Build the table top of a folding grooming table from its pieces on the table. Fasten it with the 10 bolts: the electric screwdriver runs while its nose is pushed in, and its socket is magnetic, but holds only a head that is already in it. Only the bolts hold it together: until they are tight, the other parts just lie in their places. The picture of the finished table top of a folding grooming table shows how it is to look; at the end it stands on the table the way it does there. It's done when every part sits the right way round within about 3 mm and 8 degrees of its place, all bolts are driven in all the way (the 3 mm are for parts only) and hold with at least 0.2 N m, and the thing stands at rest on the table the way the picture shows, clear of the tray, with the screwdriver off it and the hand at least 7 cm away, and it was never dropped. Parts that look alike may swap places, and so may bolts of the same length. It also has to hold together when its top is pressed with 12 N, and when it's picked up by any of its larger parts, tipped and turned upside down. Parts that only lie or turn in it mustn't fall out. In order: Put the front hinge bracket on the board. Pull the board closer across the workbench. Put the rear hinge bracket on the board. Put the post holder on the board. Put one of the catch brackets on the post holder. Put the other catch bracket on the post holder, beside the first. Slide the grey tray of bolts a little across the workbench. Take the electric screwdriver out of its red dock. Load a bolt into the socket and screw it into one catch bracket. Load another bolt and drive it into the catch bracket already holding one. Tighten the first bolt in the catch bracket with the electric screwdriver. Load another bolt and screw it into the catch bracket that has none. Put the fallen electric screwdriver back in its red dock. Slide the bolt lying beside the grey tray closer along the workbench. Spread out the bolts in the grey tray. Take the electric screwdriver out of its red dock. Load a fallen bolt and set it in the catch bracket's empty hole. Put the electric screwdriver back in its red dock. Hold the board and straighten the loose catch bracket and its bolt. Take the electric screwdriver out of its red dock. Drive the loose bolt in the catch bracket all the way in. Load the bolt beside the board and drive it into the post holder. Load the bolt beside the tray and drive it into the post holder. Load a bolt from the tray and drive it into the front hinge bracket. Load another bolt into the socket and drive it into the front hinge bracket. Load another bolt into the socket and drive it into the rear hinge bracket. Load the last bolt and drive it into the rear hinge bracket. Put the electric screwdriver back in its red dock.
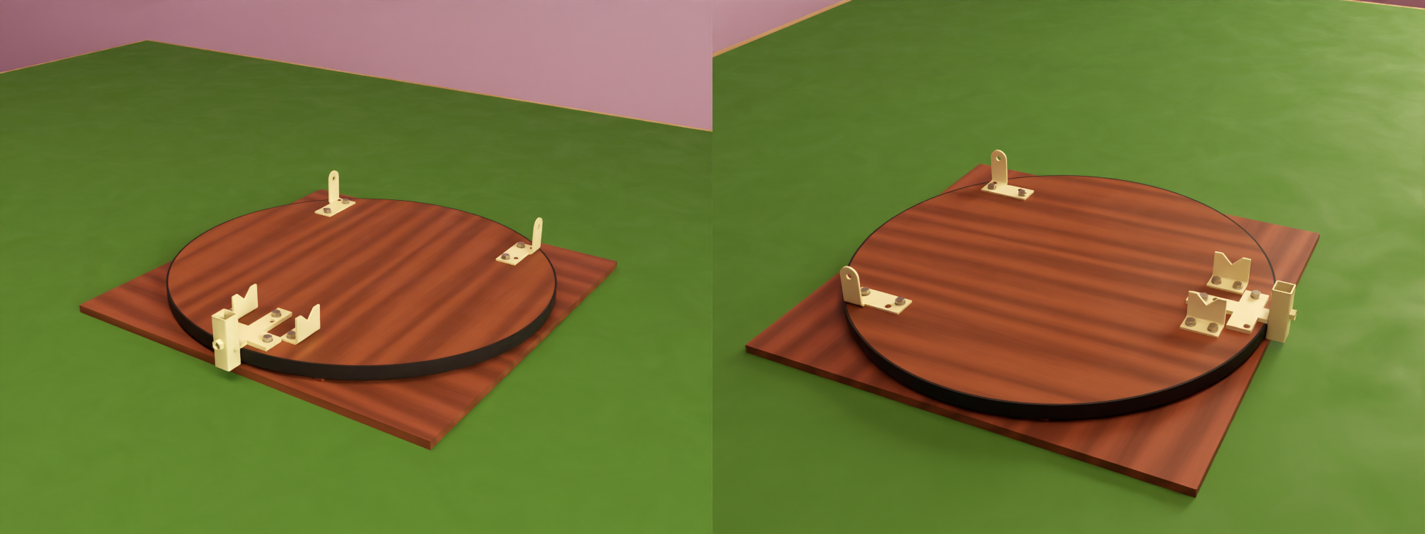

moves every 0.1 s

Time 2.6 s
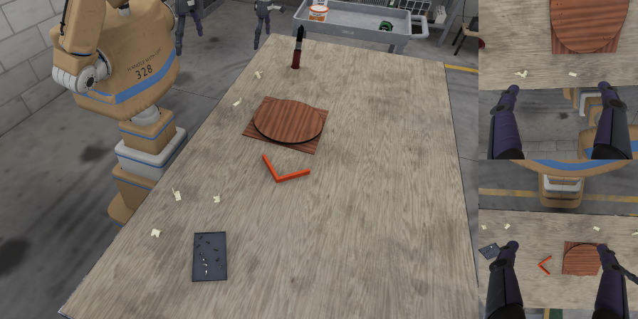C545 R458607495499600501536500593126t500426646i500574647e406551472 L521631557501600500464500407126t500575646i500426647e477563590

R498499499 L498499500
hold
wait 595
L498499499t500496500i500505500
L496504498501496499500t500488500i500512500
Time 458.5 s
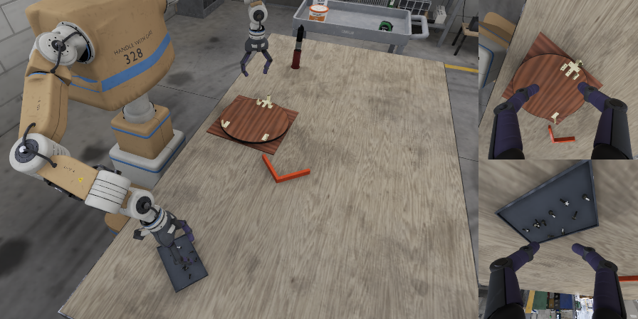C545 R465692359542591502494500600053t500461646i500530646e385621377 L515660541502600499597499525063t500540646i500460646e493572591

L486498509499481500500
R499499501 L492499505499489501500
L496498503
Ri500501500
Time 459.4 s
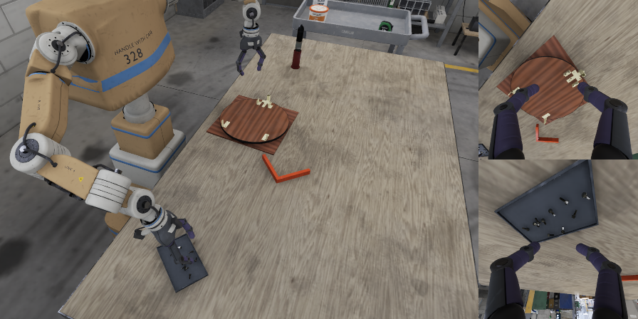C545 R465691360542591502494500600059t500462646i500538647e385622378 L509659544502600498588500548063t500540646i500460646e492572595

B500519500
L500500503 B500528500
B500535500
B500543499
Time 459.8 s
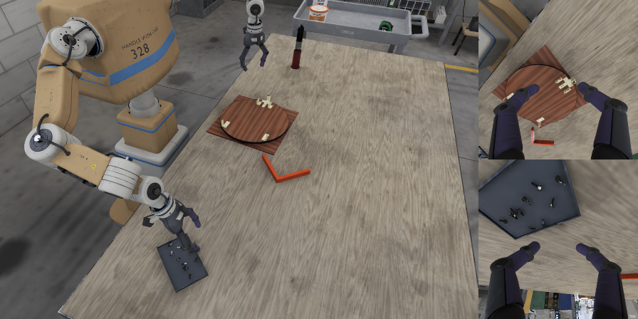C545 R469691371542591502494500600059t500462646i500538647e389622389 L514660555502600498588500548063t500540646i500460646e496572606

B500550499
B500557500
B500562500
B501566499
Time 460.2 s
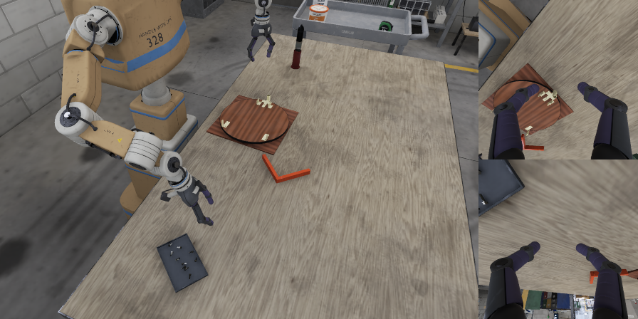C545 R478691393542591502494500600059t500462646i500538647e398622411 L522660577502600498588500548063t500540646i500460646e505572628

B501569499
B500569500
B500570500
B500570500
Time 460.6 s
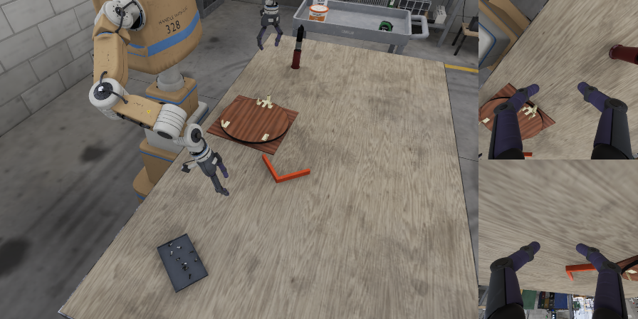C545 R487691417542591502495500600059t500462646i500538647e409622439 L532660602502600498588500547063t500540646i500460646e517572656

B500566500
B500564500
B500560499
B500554499
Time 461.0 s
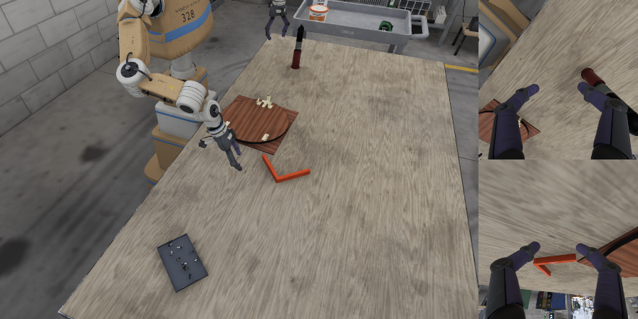C545 R499691447541591502495500600059t500462646i500538647e419622465 L544660632501600498588500547063t500540646i500460646e527572682

B500548500
B500541500
B500535500
B500526500
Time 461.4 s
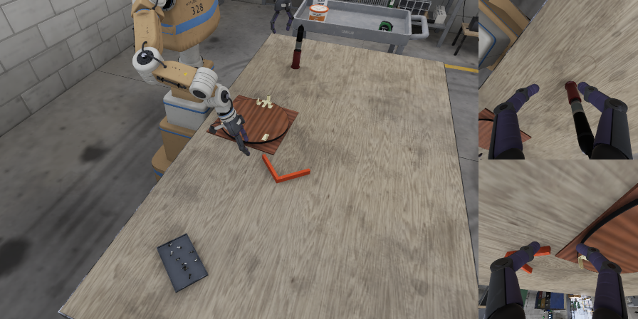C545 R505691463541591502495500600059t500462646i500538647e426622483 L551660648501600498588500547063t500540646i500460646e534572699

B500517500
B500508500
hold
hold
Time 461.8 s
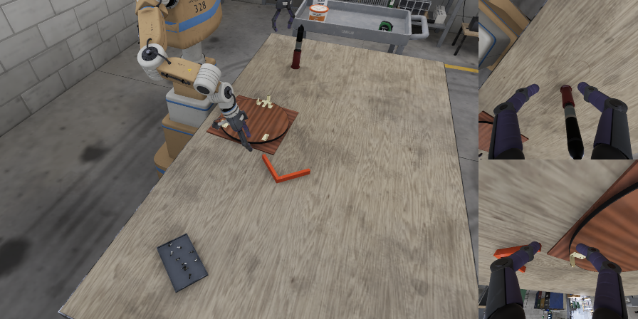C545 R508691469542591502495500600059t500462646i500538647e428622487 L553660653502600498588500547063t500540646i500460646e536572703

hold
hold
hold
hold
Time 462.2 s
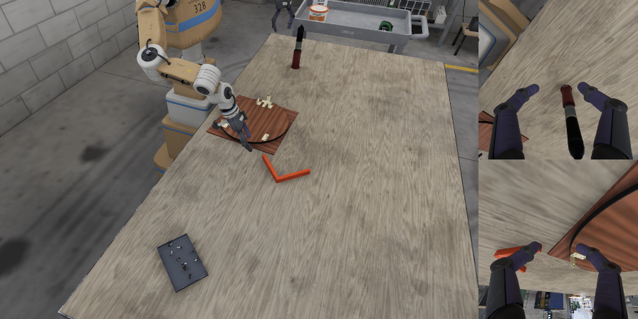C545 R507691469542591502495500600059t500462646i500538647e428622487 L553660653502600498588500547063t500540646i500460646e536572703

hold
hold
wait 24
L502499500
L507498498
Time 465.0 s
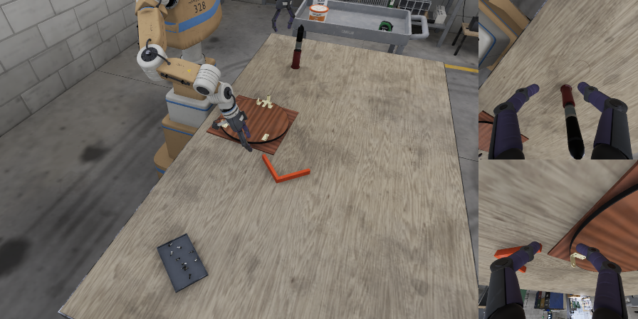C545 R507691469542591502495500600059t500462646i500538647e428622487 L553660653502600498588500547063t500540646i500460646e536572703

L513499495
L519500493
L521500493500499500500
L517499494
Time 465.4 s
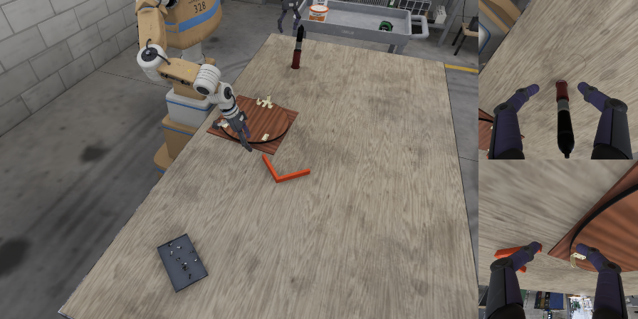C545 R507691469542591502495500600059t500462646i500538647e428622487 L561660650501600498588500548063t500540646i500460646e537572698

L510498496
L504498499
hold
hold
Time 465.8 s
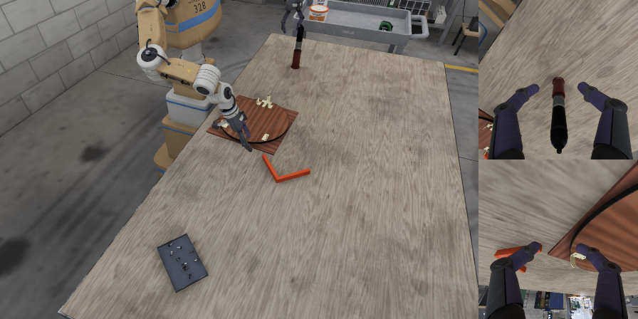C545 R507691469542591502495500600059t500462646i500538647e427622487 L564660649501600498588500548063t500540646i500460646e538572695

hold
hold
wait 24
L501501497
L503504491
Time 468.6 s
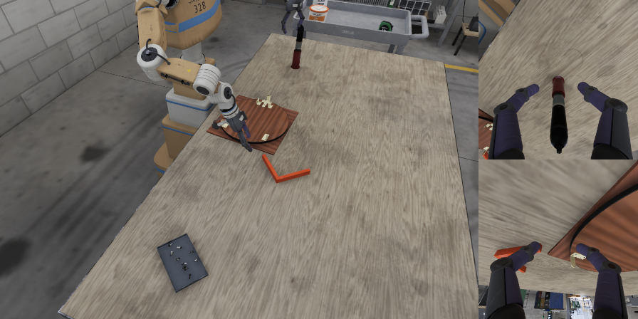C545 R507691469542591502495500600059t500462646i500538647e427622487 L565660647501600498588500548063t500540646i500460646e538573695

L506507484
L509509480499500501500t500495500i500505500
L511510478
L510509479t500495500
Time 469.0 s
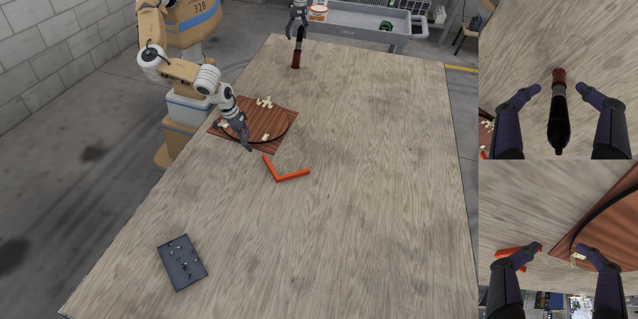C545 R507691469542591502495500600059t500462646i500538647e428622487 L569664639500600497588501548057t500537646i500463646e540576684

L508507482t500496500i500505500
L507505486t500497500i500505500
L505503491t500493499i500511499
L503502494t500488498i500517497
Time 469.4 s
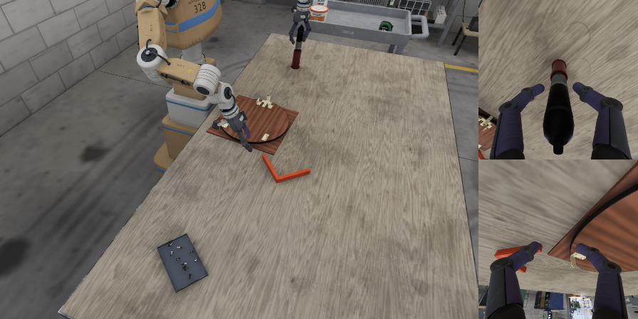C545 R507691469542591502495500600059t500462646i500538647e427622487 L572667633500600497588501548046t500532646i500469646e540579676

Lt500501500i500499500
Lt500504501
hold
Li500495501
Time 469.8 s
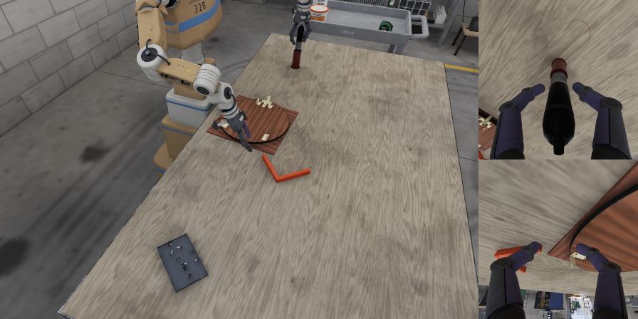C545 R507691469542591502495500600059t500462646i500538647e427622487 L573667632500600497588501548046t500532646i500469646e540579675

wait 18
L499500502
L500504502
L500506502
L499505502
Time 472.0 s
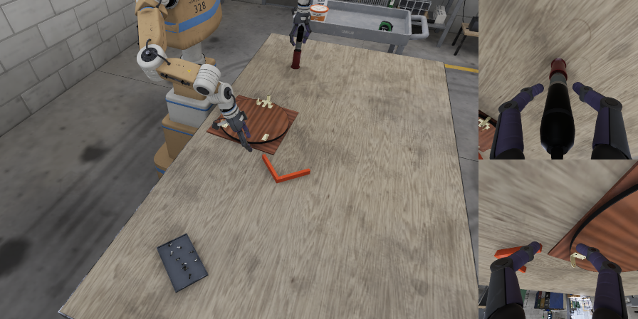C545 R507691469542591502495500600059t500462646i500538647e427622487 L573669632500600497588501548047t500532646i500468647e540580674

L499502502
hold
L499500502t500495500i500505500
hold
